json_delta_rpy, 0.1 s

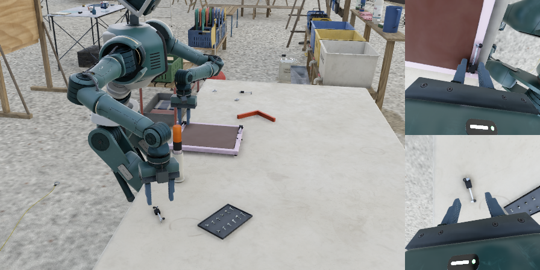R 304 -653 66, 0 0 -100, 86 51 0, 56. L 232 15 42, 0 0 -100, -100 1 0, 26. Base. Camera 602 -1654 738, -15 90 -41, 99 17 1

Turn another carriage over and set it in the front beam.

{"right": {"position": {"x": 0.4, "y": -2.2, "z": -3.0}}, "left": {"position": {"x": 0.0, "y": 0.0, "z": 3.0}}}
